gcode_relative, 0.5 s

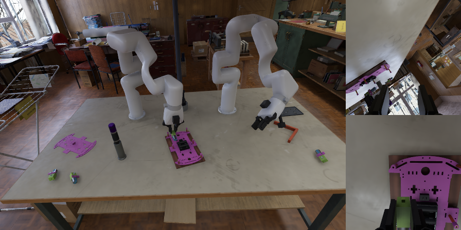R 379 -50 108, -7 -12 -99, -27 96 -9, 18. L 451 382 159, 54 -70 -48, 79 22 57, 40. Camera 1165 10 724, -83 -6 -55, -2 100 -8

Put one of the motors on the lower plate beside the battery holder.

T1 G91 G1 X0.1 Y-0.6 Z-7.5 A-0.5 B0.1 C0.0 S0.0
T2 G91 G1 X7.0 Y108.0 Z-30.3 A-2.1 B14.9 C26.1 S39.9
